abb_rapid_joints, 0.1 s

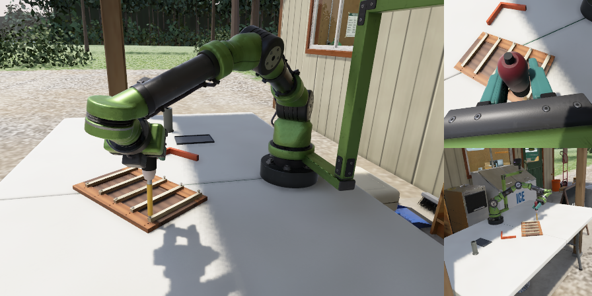R joints -50 57 -24 57 -77 145 -103, 396 177 164, -23 -81 -54, -96 28 -1, 35. Camera 393 787 382, -22 -92 -33, -97 22 2
MoveAbsJ [-49.6,57.1,-23.7,56.8,-77.2,145.1,-103.2], vmax, fine, tool0;
g_MoveTo 34.9;

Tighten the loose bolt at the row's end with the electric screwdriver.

MoveAbsJ [-49.3,57.4,-23.4,56.6,-76.7,145.1,-103.6], vmax, fine, tool0;
g_MoveTo 24.9;
